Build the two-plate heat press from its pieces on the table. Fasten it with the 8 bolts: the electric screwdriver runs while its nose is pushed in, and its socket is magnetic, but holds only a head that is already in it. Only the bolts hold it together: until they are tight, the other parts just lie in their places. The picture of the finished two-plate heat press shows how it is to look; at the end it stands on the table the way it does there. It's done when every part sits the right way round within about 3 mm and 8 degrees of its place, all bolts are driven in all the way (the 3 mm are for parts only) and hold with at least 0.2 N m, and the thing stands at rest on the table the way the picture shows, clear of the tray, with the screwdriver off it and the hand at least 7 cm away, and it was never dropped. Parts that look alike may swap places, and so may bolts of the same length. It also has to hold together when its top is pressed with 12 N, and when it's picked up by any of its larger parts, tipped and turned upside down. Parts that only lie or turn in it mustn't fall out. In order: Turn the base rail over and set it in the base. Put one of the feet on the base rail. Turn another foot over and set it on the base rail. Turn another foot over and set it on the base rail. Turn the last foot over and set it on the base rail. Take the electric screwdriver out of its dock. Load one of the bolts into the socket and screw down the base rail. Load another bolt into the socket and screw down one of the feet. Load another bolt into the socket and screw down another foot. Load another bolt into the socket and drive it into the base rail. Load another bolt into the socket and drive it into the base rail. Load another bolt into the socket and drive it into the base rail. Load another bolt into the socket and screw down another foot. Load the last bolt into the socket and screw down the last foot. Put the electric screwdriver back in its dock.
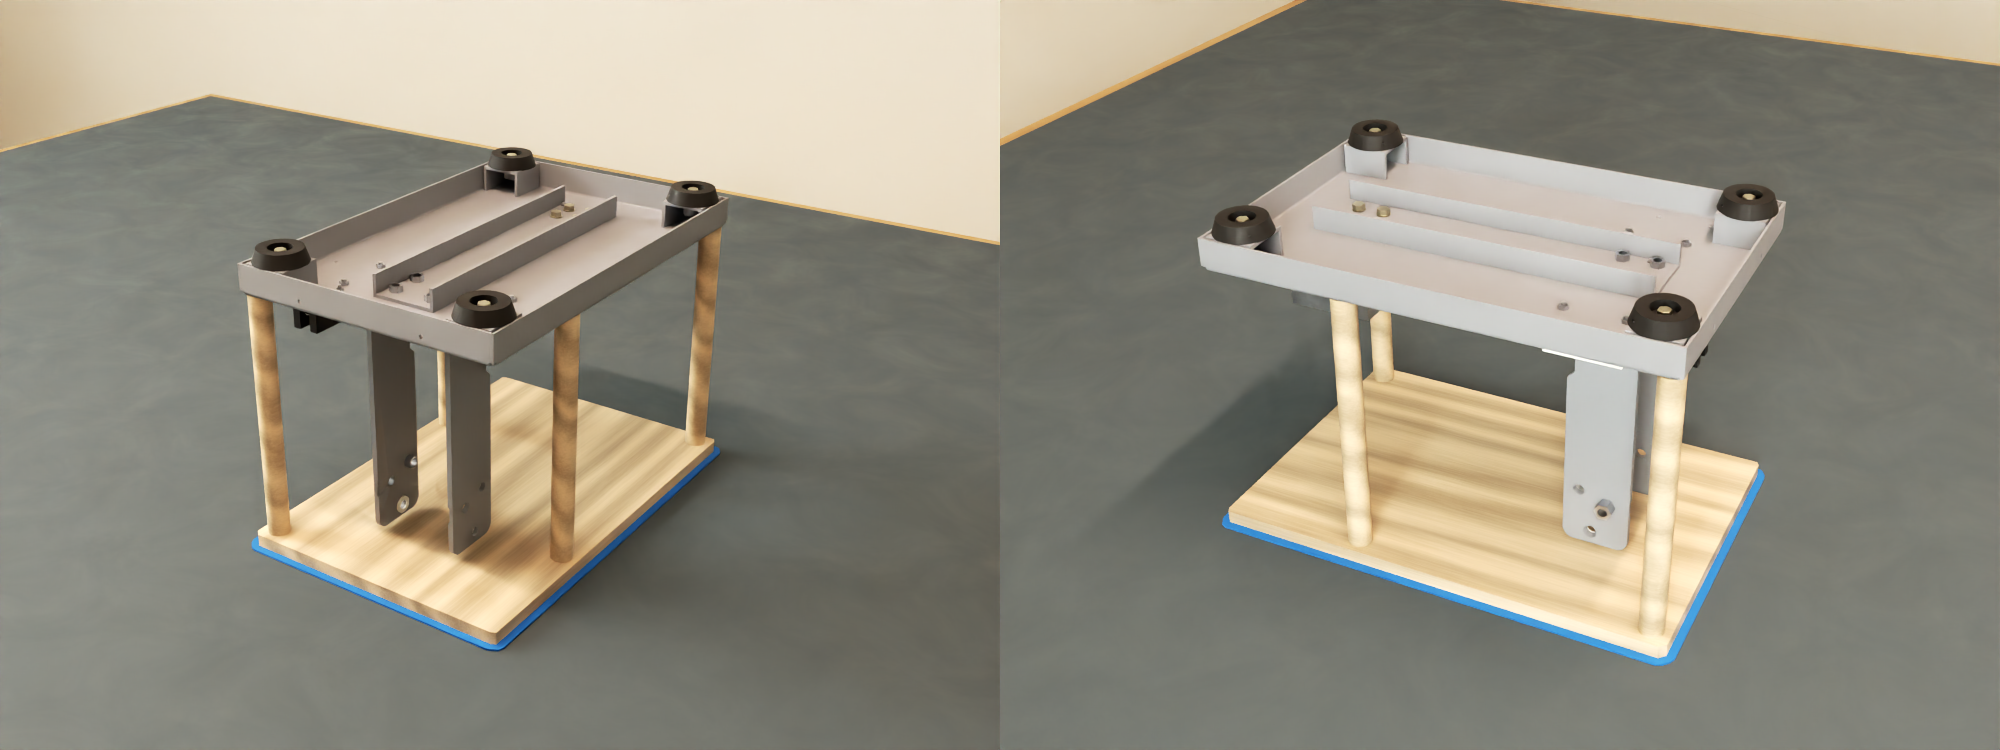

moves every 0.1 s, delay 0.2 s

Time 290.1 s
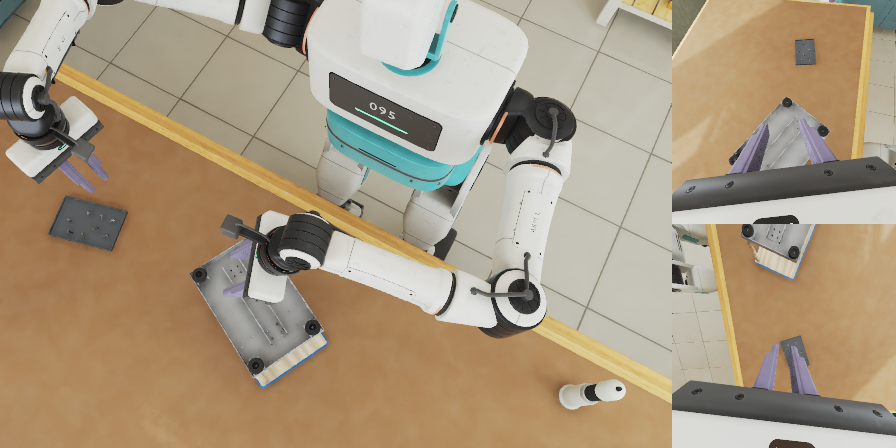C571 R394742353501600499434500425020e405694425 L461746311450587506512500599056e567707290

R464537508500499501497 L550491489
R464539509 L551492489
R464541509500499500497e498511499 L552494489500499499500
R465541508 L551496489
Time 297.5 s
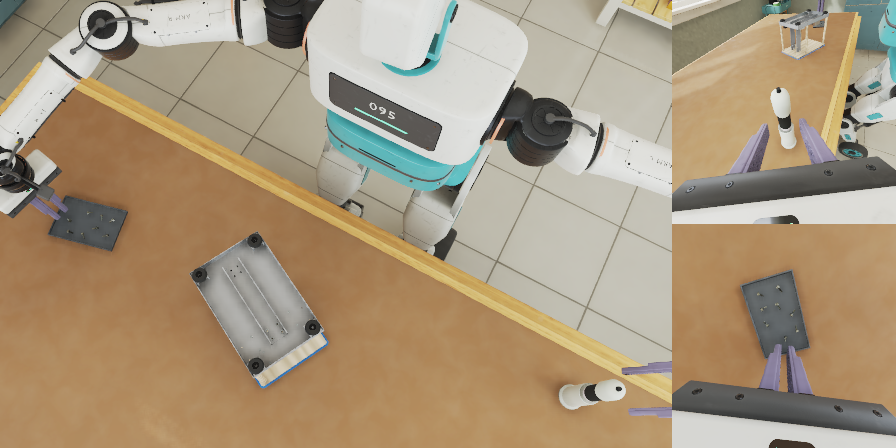C571 R352803363500600500438500422014e402717414 L627770265421562500500500600056e657717337

hold
hold
hold
hold
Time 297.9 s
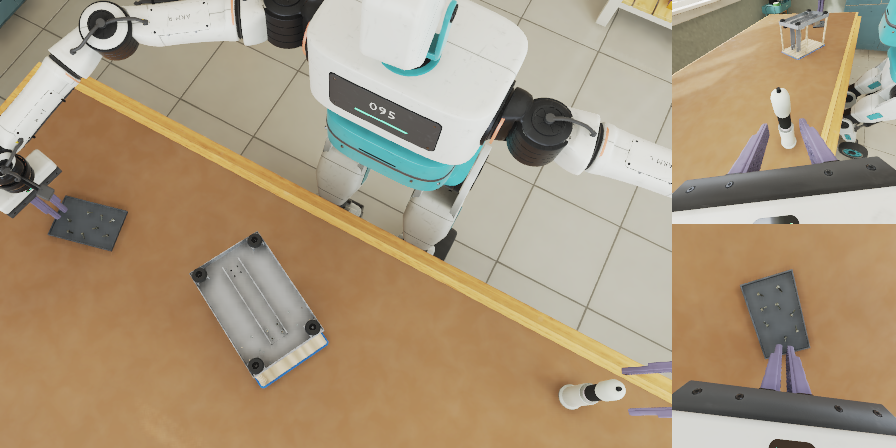C571 R352803363500600500438500422008e402717414 L627770265421562500500500600056e657717337

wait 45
R501502499 L497503500
R502504498 L493506500
R502507498 L488509501
R502509498 L485512502
R502510498 L485512501
R502509499 L487511500
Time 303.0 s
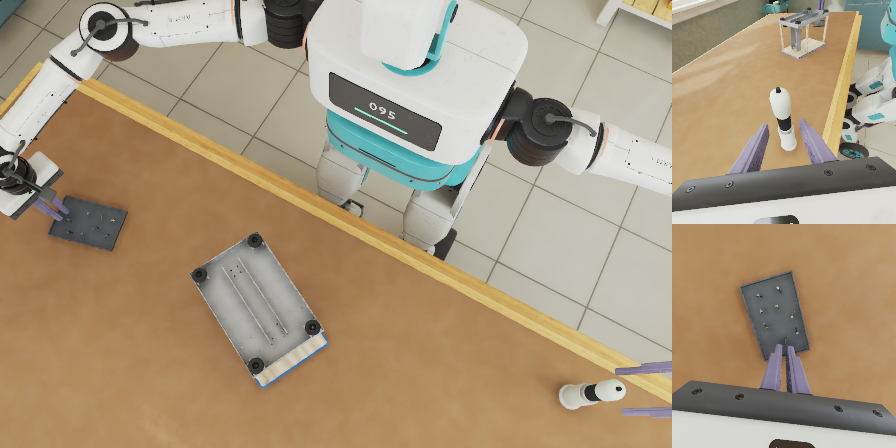C571 R352805363500600500438500422008e402718414 L623773265422562500500500600056e657717338

R501506500 L488510499
R501504499500499500503 L489509500
R500502499500499500503 L491507500
R500500499500500500503 L494504500
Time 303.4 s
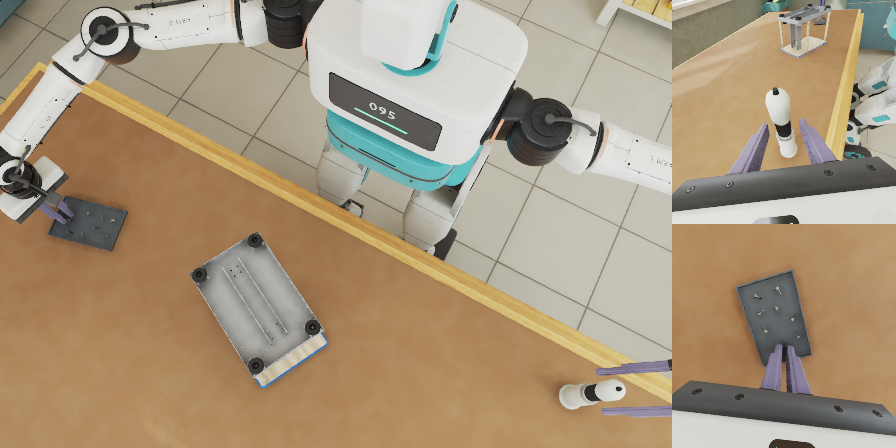C571 R353808362500600500438500422008e402719413 L617778265422562500500500600056e657717338

R500500499500500500503 L496502500
R500501499499500500496
hold
R500500500500500500500 L500500500500500500460
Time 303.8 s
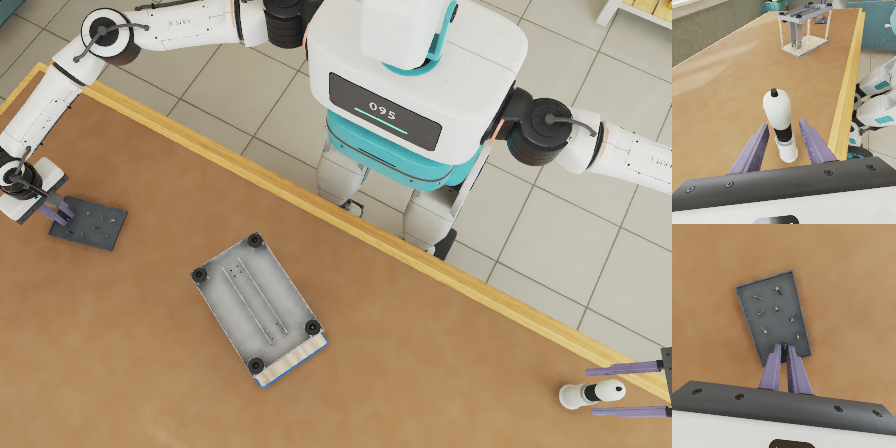C571 R353808362500600500438500421011e402719413 L615780265421562500500500600056e657717338

L500500500500500500460
L500500500500500500460
hold
L500500500500500500460
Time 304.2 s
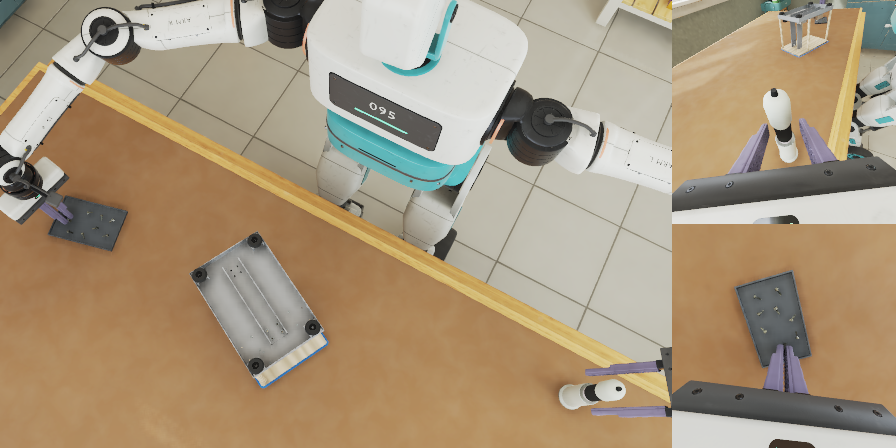C571 R353808362500600500438500421004e402719413 L615780265421562500500500600056e657717338

L500500499500500500467
hold
hold
hold
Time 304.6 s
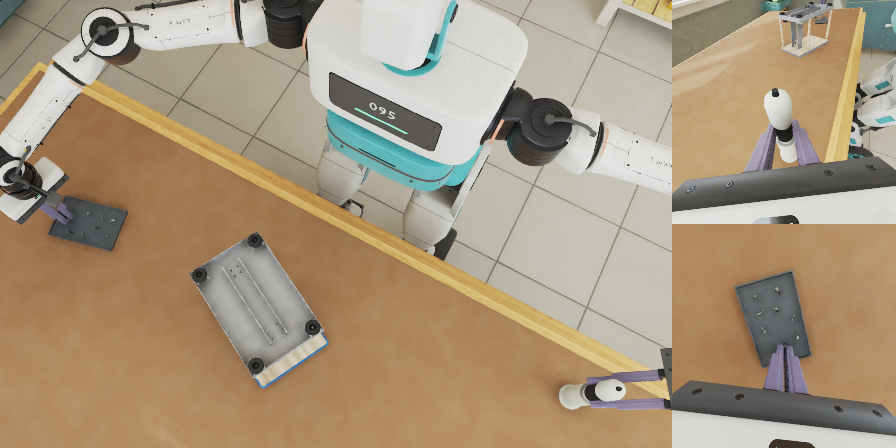C571 R353808362500600500438500421004e402719413 L615780265421562500500500600029e657717338

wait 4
R500500499
R501500499
R502500499
R501500499
hold
hold
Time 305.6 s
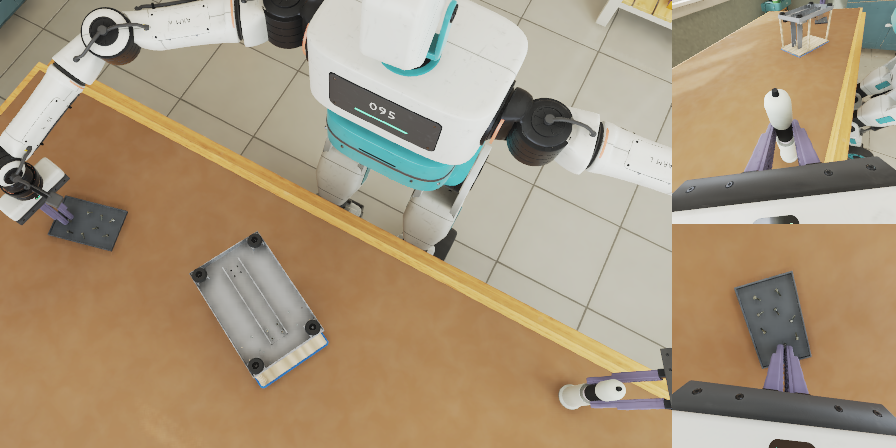C571 R353808362500600500438500421004e402719413 L615780265421562500500500600029e657717338

R500500500500500500495
hold
hold
hold
hold
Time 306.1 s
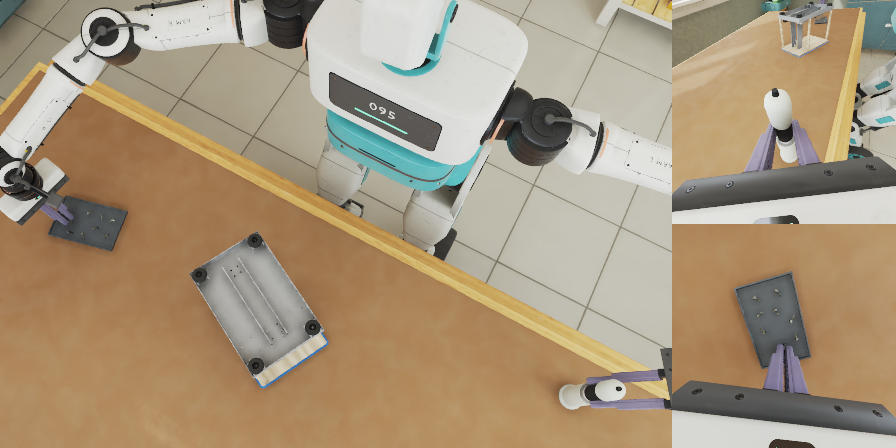C571 R353808362500600500438500421002e402719413 L615780265421562500500500600029e657717338

hold
hold
hold
hold
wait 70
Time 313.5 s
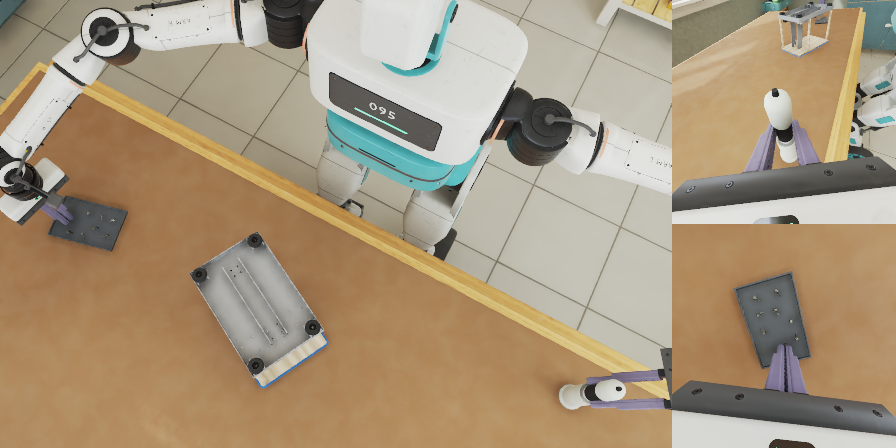C571 R353808362500600500438500421001e402719413 L615780265421562500500500600029e657717338

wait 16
R500499500 L500499500
R501496500 L500496501
R501492500499500499500 L500491501
R503484499497499496500 L499483500e502502505
R507475498494498491500 L498475499
R518467497489497484500 L499471500
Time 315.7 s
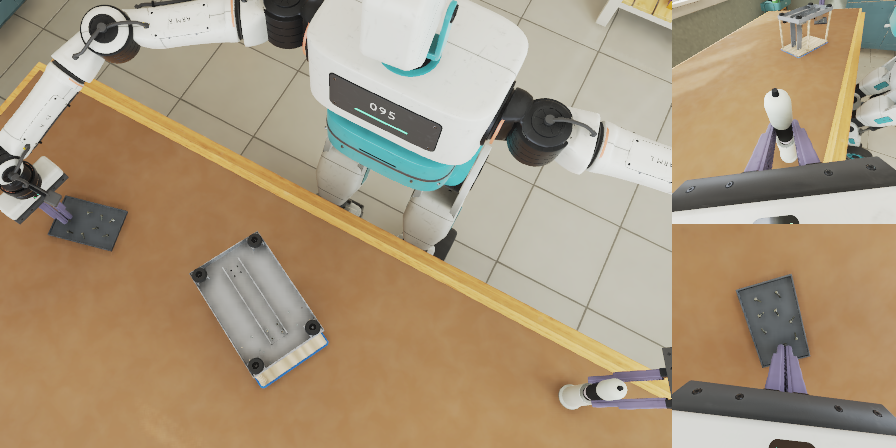C571 R354805361503600498439500421001e402718414 L615776265422562500500500600029e657717339

R530462495484496478500 L499468501
R541463495482495475500 L498466500
R548466494482495473500 L497466501500501501500
R551470495484495474500e500503516 L493466504500503501500
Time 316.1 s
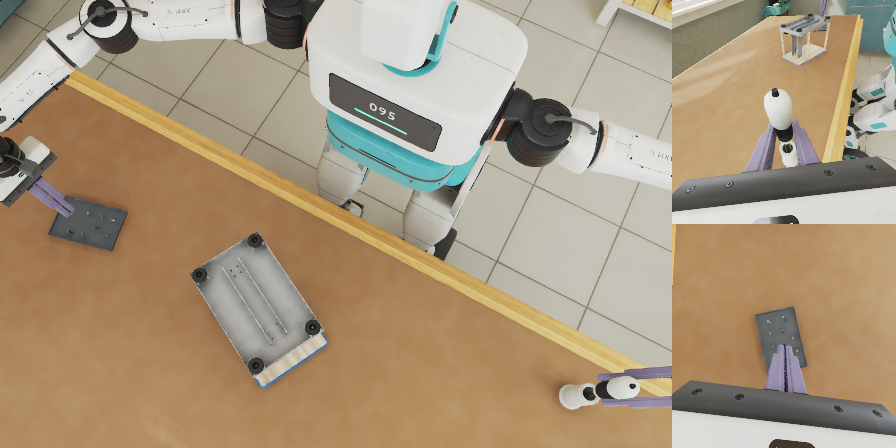C571 R366789359531592478443500418001e402717421 L614763265422562500499500600029e658716341

R553472495485495475500 L487467508500506501500e500501498
R557473494485495475500 L476470513499508500500
R560474493486495475500e501508520 L467473516500508500500
R558474490486495474500 L462474518500507501500e500501500
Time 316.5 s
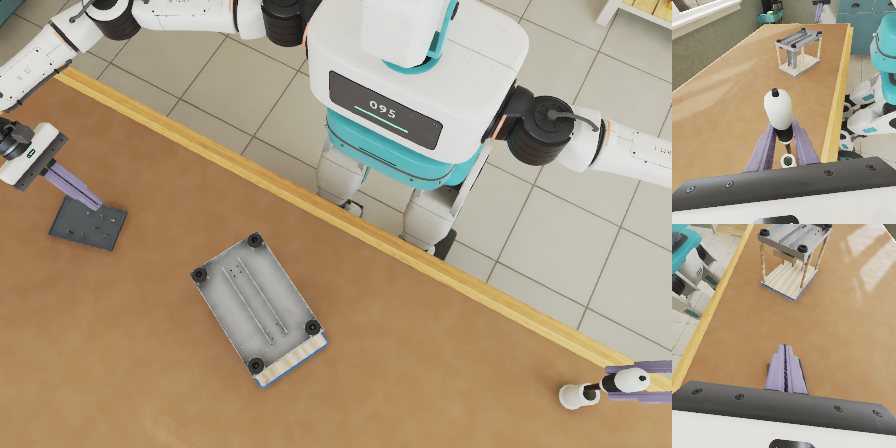C571 R392774356567564461450499413001e402720430 L606748270422562506509500600029e658716340

R554476488487495474500 L460477519500506501500
R550477485488495474500e500511498 L457483519500506501500
R544478485488496476500 L455487520500506501500e499500497
R534483488491497482500 L454488520500505501500
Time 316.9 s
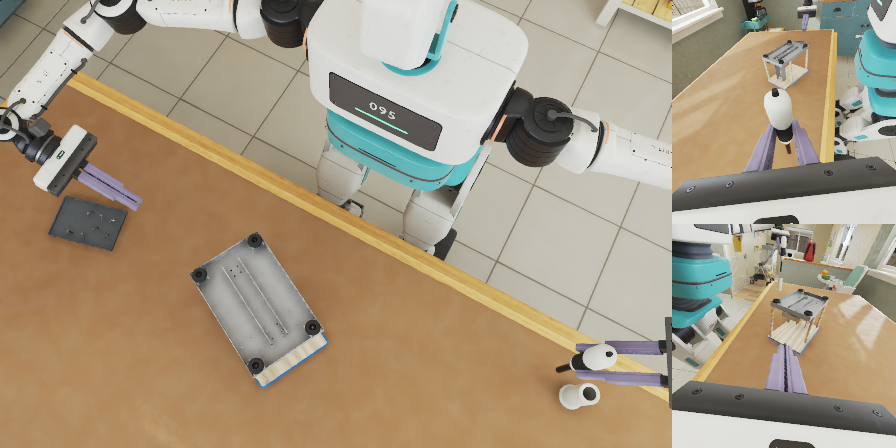C571 R415764351587527458457500410001e402723433 L588739278423563514518500598029e658717340

R525489492495498489500 L453487520500504501500
R515494495498499495500 L453488520500504501500
R508496497 L454487518500505501500
R503498499 L457488517500504501500
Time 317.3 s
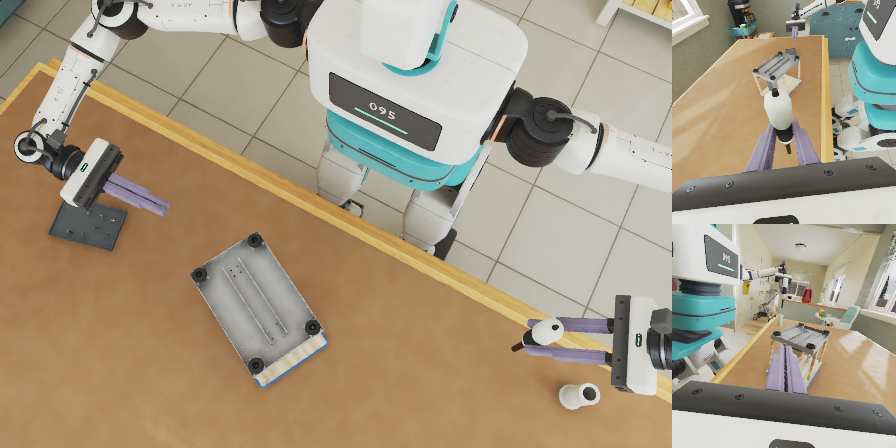C571 R424759348591511459459499409001e402725432 L568734287424563519525501597029e657716337

L458489517501504501500
R500500500 L456489517501504501500
L454489518500504501500
L454488518500504501500
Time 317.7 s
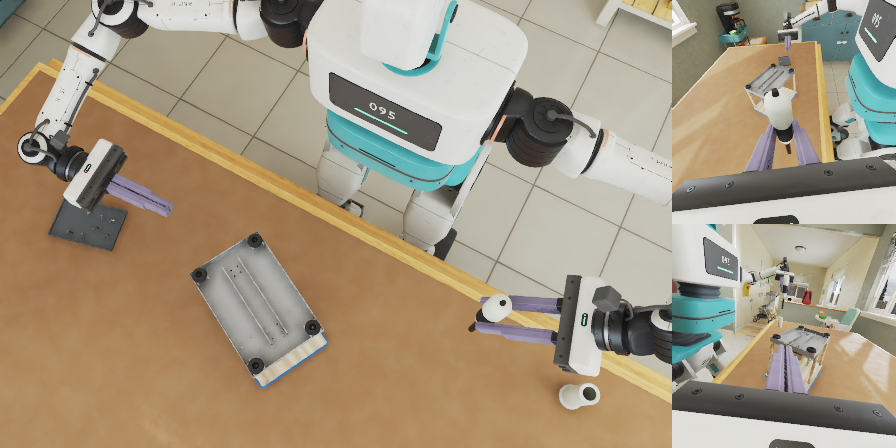C571 R424758347590511459459500409001e402725432 L549730295426562524531500595029e652716327

L455488519500503501500
L456489519500503500500
L456490520500504501500e474493471
Re500502500 L453491520500504501500
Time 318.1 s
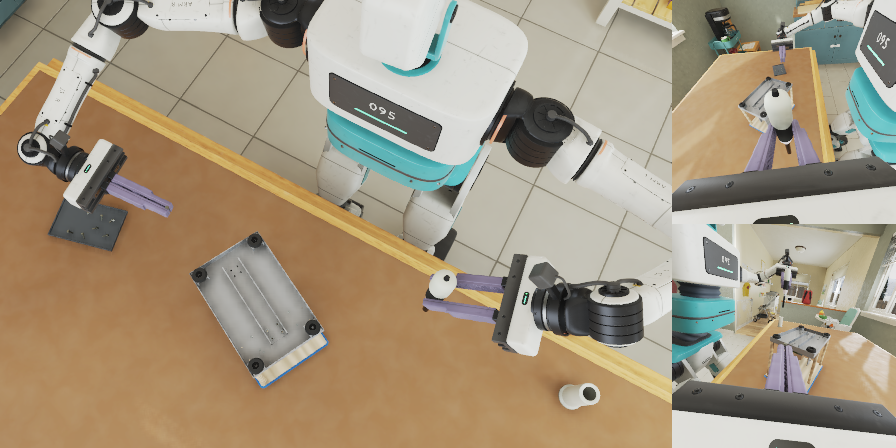C571 R424758347590511459459500409001e402725432 L531726302427563527535500594029e643715314

L451492519500503501500e464491470
L453492518500503501500
L456490518500503501500
L455490519500503501500
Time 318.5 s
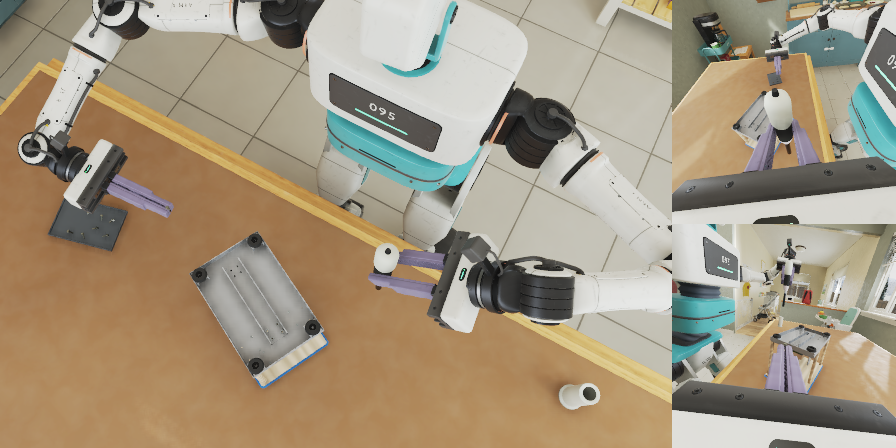C571 R424759347590511459459500409001e402726433 L511722311429562532541500591029e627711301

L452491520500503501500
R500500500500500499500 L451492521500504501500
R500500500 L452494521500504501500
L451493520500503501500e451484492
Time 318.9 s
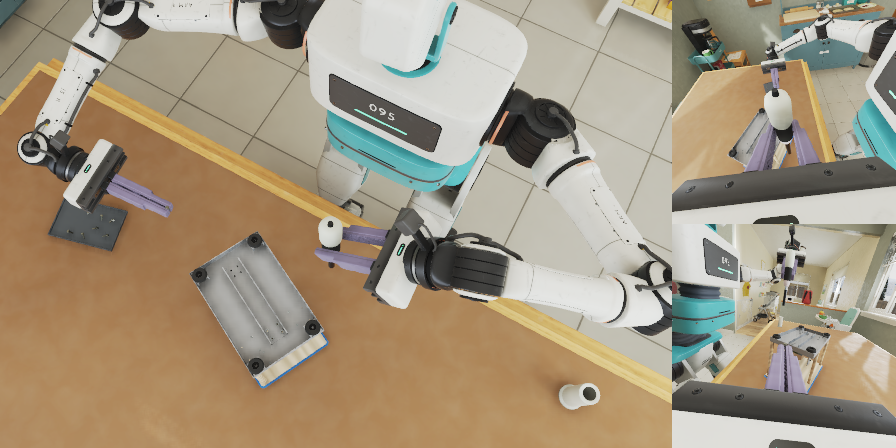C571 R424758347591511459459500409001e402726433 L490719320431562536546500589029e607706292

L450492518
L453493516499501501500
L456494515
L455495516500500501500
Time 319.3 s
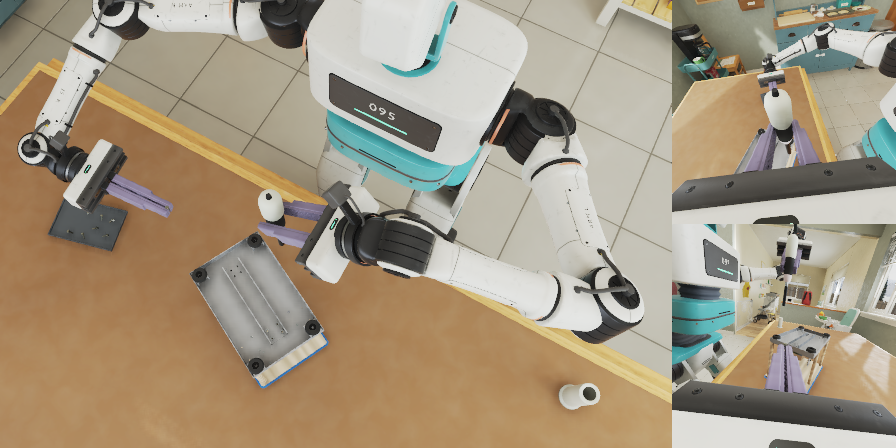C571 R424758347591511459459500409001e402726432 L469716329432563539550500587029e585700289

L451496518
L450497519
L451498519
L451501518
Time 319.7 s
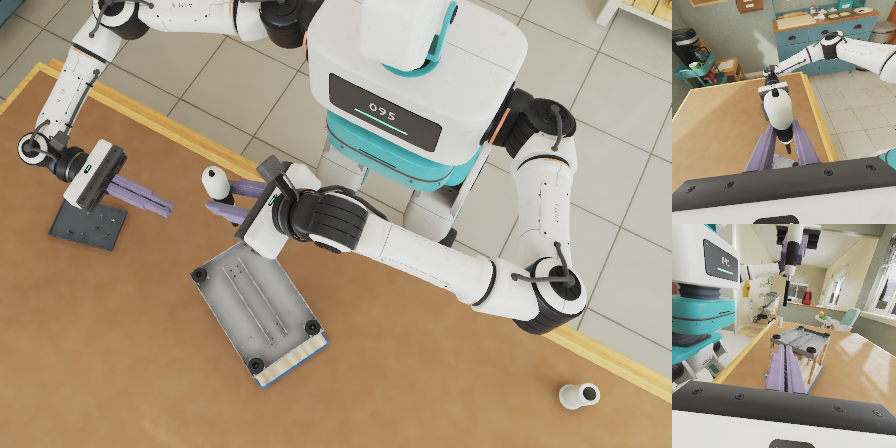C571 R424758347591511459459500409001e402726432 L449715338433563539550500586029e564695293

L451504517
L456508515
L462511512
L471513509
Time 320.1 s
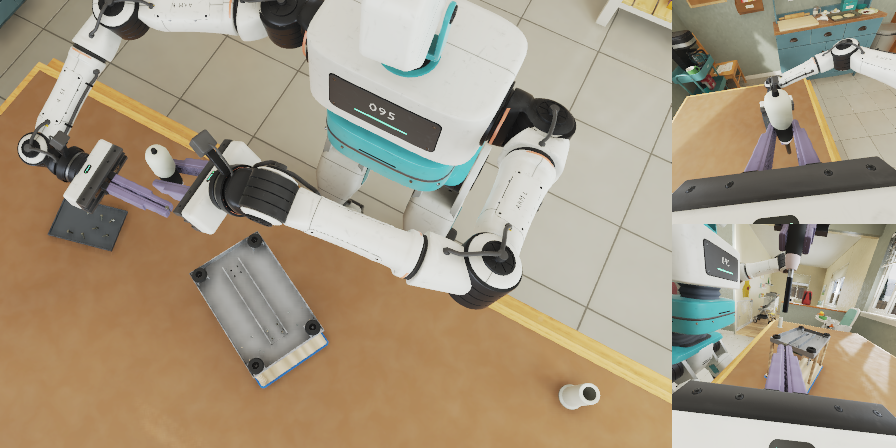C571 R424758347591511459459500409001e402726432 L426718347432563539550500587029e545695302

L479515506e484504510
L488512501
L495507498
hold
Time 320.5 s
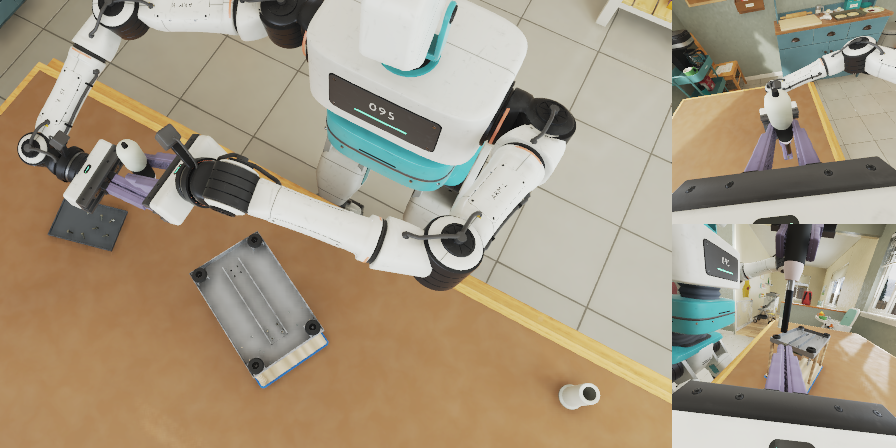C571 R424758347591511459459500409001e402726432 L419723350432562539550500587029e537697307

hold
hold
hold
hold
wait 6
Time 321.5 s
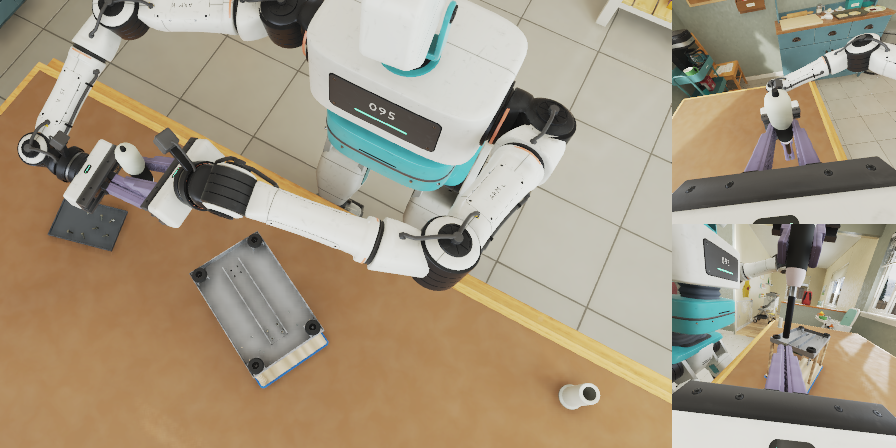C571 R424758347591511459459500409001e402726432 L418724349432562538550501587029e537697307

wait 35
R499499501
R498498502
R497497502
R496496502
R497495502
R499493501
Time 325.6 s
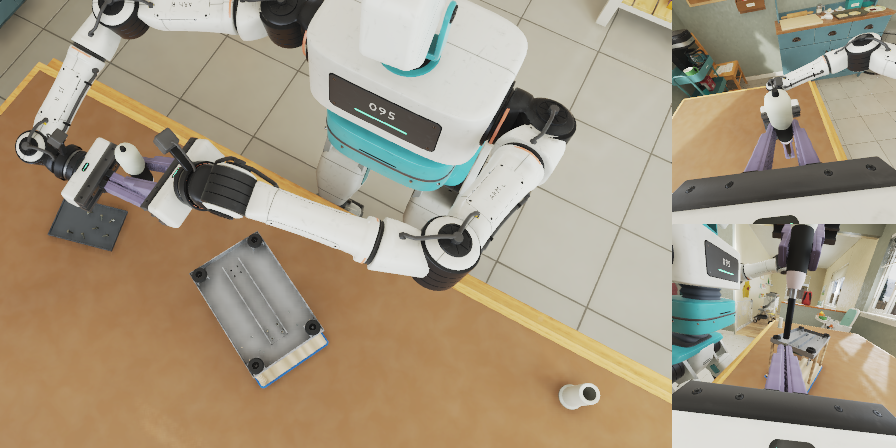C571 R423757348591511459459500409001e402725433 L418724349432562538550501587029e537697307

R500493501
R500494500
R500494500
R500494500
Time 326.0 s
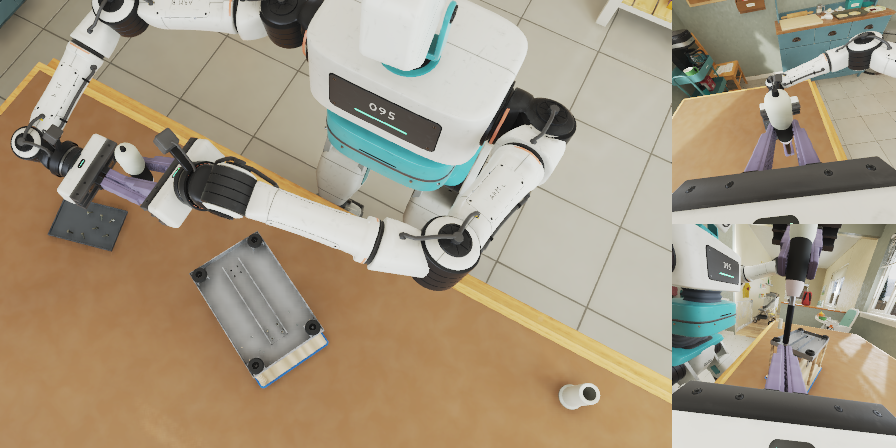C571 R423755348591511459459500409001e402725434 L418724349432562538550501587029e537697307

R500493500
R500493500
R500495499
R500496499
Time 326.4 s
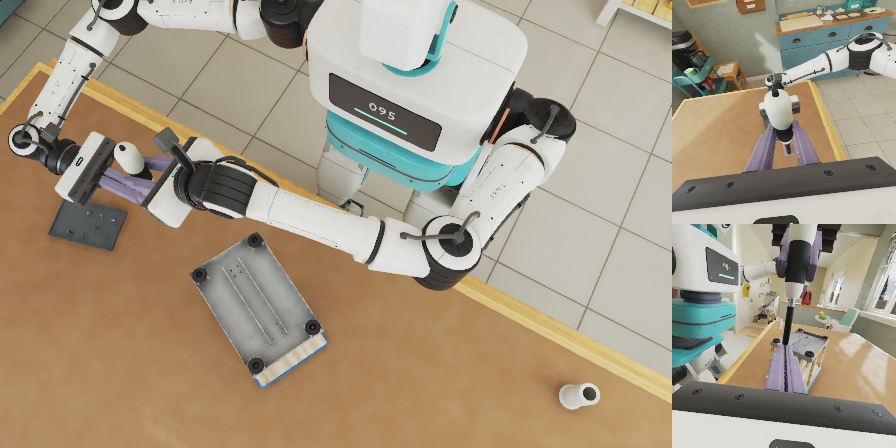C571 R422753348590512459459500409001e402724434 L418723349431562539550501587029e537697307

hold
hold
R501498500
R501498500
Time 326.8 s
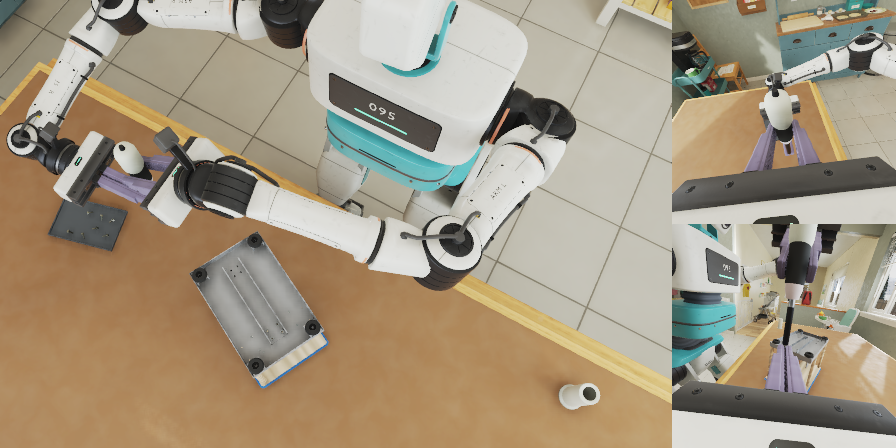C571 R422753348590512459459500409001e402724434 L418722349431562538549501587029e537697307

R500498501
R499498500
R499499500
R501501499
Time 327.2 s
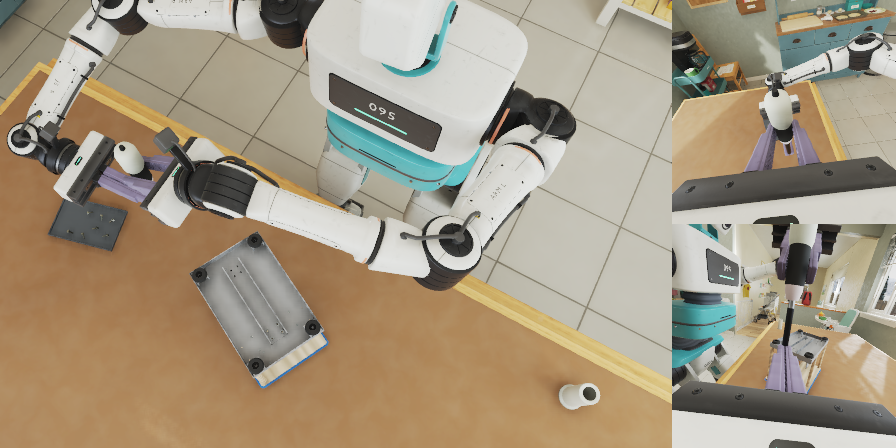C571 R422752348590511459459500409001e402724434 L418722349431561539549501587029e537697307

R502502499
R502502500
R501502500
hold
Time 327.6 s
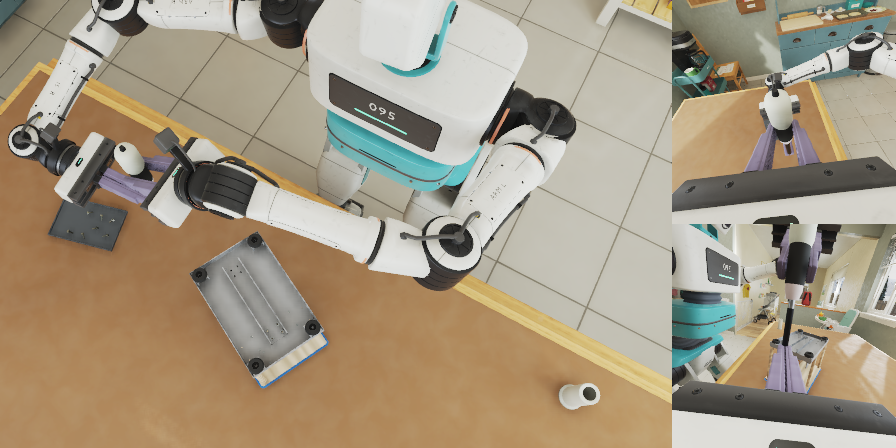C571 R423753348591511459459500409001e402724434 L418723349432562538549501587029e537697307

R500500500
hold
hold
hold
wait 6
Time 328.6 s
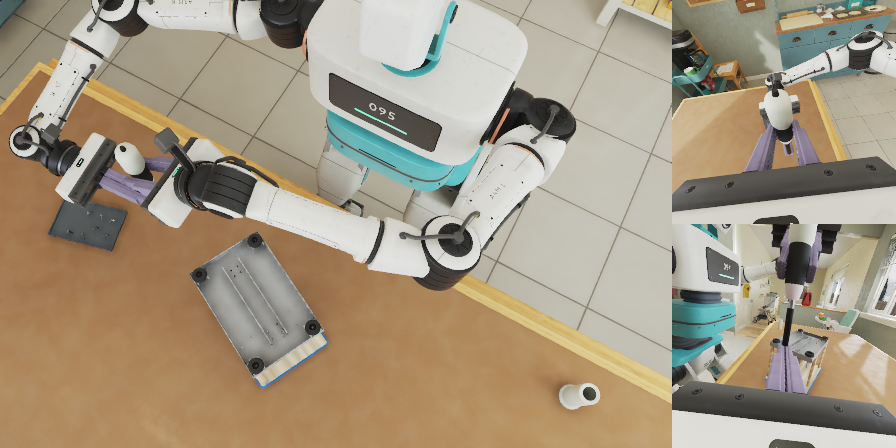C571 R423754348591511459459500409001e402725434 L418724349432562538550501587029e537697307

hold
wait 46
R500500500500500500514
R500500500500500500511
hold
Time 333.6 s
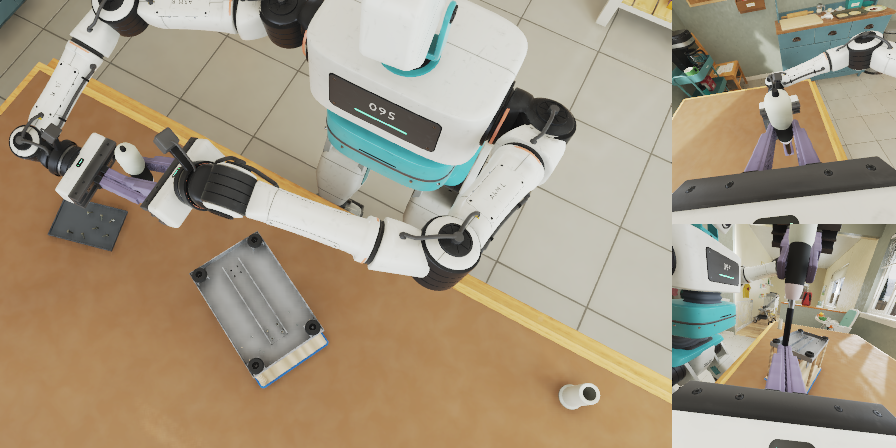C571 R423754348591511459459500409001e402725434 L418724349432562538550501587029e537697307

hold
hold
hold
hold
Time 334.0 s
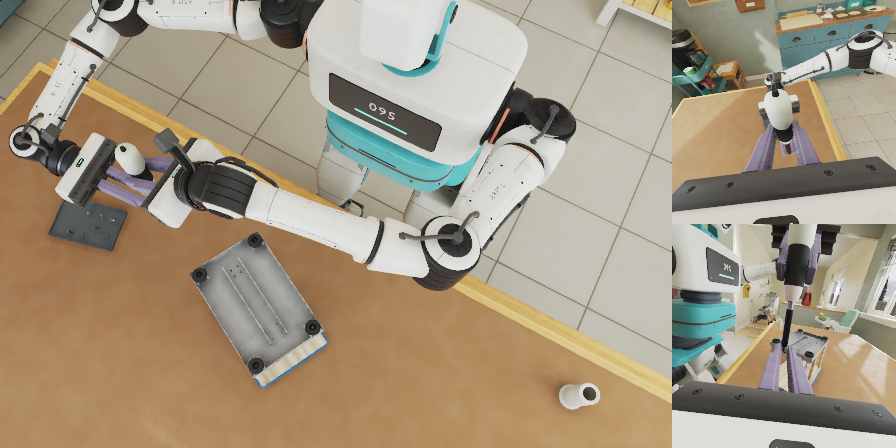C571 R423754348591511459459500409012e402725434 L418724349432562538550501587029e537697307

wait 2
R500504501 L501496499
R500509501501500501500 L501493498
R499516501502498506500 L504488496
R497524502505495513503 L509484494
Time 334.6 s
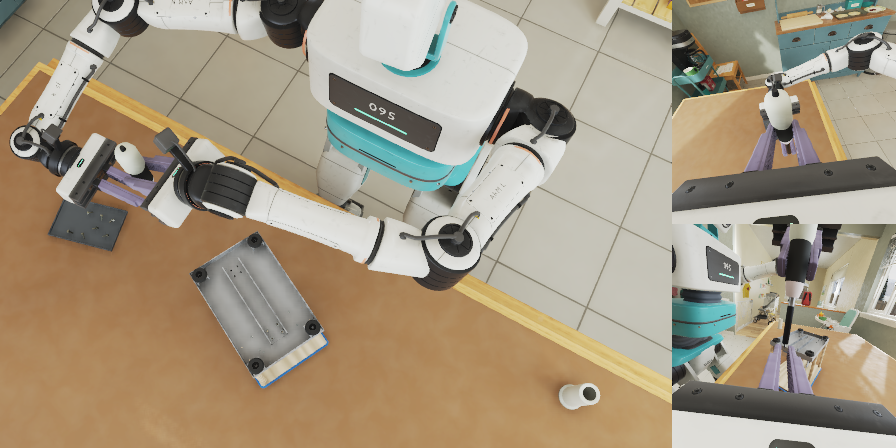C571 R423756348590512459459500409012e402725433 L419722349432562538550501587029e537697307

R491532503508492523500 L517484487
R482536505510489532500e498485482 L524488481
R471534506511487538495 L530496477
R461530507511487541500 L533503476
